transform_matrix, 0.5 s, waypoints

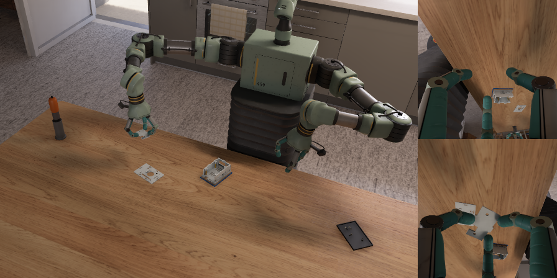R 447 -415 122, 1 16 -99, -81 58 9, 41, tips 0 -32 134, 23 15 132, -22 15 132. L 399 166 157, 0 -23 -97, 96 27 -7, 68, tips 0 47 147, 35 -20 147, -34 -20 147. Base. Camera 1614 310 1158, -74 -28 -61, -39 92 4
right matrix: -0.587 -0.810 0.009 0.447 -0.799 0.580 0.160 -0.415 -0.134 0.086 -0.987 0.122; gripper: 0.041; thumb: 0.000 -0.032 0.134; index: 0.023 0.015 0.132; middle: -0.022 0.015 0.132
left matrix: -0.274 0.962 -0.004 0.399 0.937 0.266 -0.226 0.166 -0.216 -0.066 -0.974 0.157; gripper: 0.068; thumb: 0.000 0.047 0.147; index: 0.035 -0.020 0.147; middle: -0.034 -0.020 0.147
base: 0.000 0.000 0.000

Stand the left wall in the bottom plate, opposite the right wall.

right matrix: -0.791 -0.612 0.002 0.434 -0.562 0.727 0.393 -0.278 -0.242 0.310 -0.919 0.125; gripper: 0.027; thumb: 0.000 -0.024 0.130; index: 0.022 0.009 0.131; middle: -0.022 0.009 0.131
left matrix: 0.571 0.821 -0.002 0.401 0.753 -0.525 -0.396 0.117 -0.326 0.225 -0.918 0.171; gripper: 0.065; thumb: 0.000 0.041 0.147; index: 0.034 -0.020 0.147; middle: -0.035 -0.020 0.146
